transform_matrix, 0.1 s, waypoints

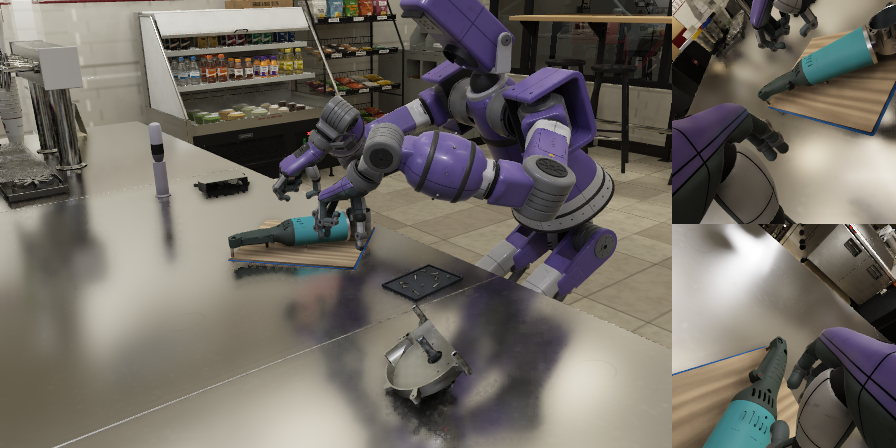R 589 -34 122, -1 -16 -99, 100 -6 -1, 22, tips 17 22 106, 17 73 108, 7 43 75, -10 40 66. L 583 237 126, 8 3 -100, -44 90 -1, 80, tips 15 1 124, 24 -94 126, 7 -95 125, -10 -40 66. Base. Camera 978 1305 572, -32 -88 -34, -94 35 -2
right matrix: 0.055 0.998 -0.015 0.589 0.985 -0.056 -0.162 -0.034 -0.162 -0.005 -0.987 0.122; gripper: 0.022; thumb: 0.017 0.022 0.106; index: 0.017 0.073 0.108; middle: 0.007 0.043 0.075; ring: -0.010 0.040 0.066
left matrix: -0.894 -0.440 0.084 0.583 -0.439 0.898 0.031 0.237 -0.088 -0.009 -0.996 0.126; gripper: 0.080; thumb: 0.015 0.001 0.124; index: 0.024 -0.094 0.126; middle: 0.007 -0.095 0.125; ring: -0.010 -0.040 0.066
base: 0.000 0.000 0.000

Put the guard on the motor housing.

right matrix: 0.054 0.998 -0.016 0.589 0.982 -0.056 -0.178 -0.034 -0.179 -0.006 -0.984 0.126; index: 0.016 0.074 0.108; middle: 0.007 0.044 0.074
left matrix: -0.894 -0.441 0.084 0.583 -0.440 0.898 0.031 0.236 -0.089 -0.009 -0.996 0.125; gripper: 0.081; index: 0.024 -0.095 0.126; middle: 0.007 -0.096 0.125; ring: -0.010 -0.040 0.065
base: 0.000 -0.001 0.000
